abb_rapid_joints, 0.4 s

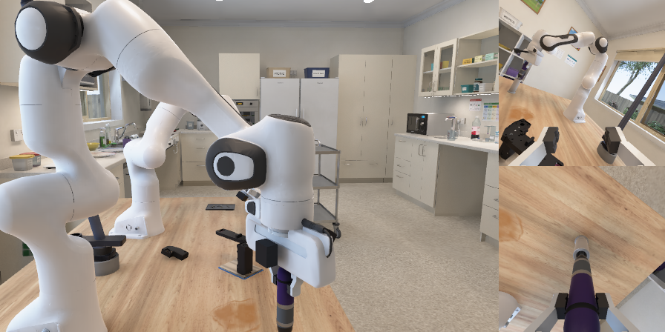R joints -39 -1 17 137 0 44 -52, 514 -543 223, 0 0 -100, 50 -87 0, 30. L joints -35 36 35 127 64 103 60, 458 156 242, -40 -85 35, -71 52 47, 52. Camera 425 -1118 524, 5 99 -16, 100 -5 0
T_ROB_R: MoveAbsJ [-39.3,-1.0,17.5,137.3,0.0,43.9,-51.7], vmax, fine, tool0;
T_ROB_R: g_MoveTo 30.4;
T_ROB_L: MoveAbsJ [-35.4,36.2,34.8,127.4,63.6,103.2,59.5], vmax, fine, tool0;
T_ROB_L: g_MoveTo 52.0;

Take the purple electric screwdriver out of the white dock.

T_ROB_R: MoveAbsJ [-38.8,-6.7,16.6,133.9,2.0,52.8,-53.3], vmax, fine, tool0;
T_ROB_R: g_MoveTo 0.4;
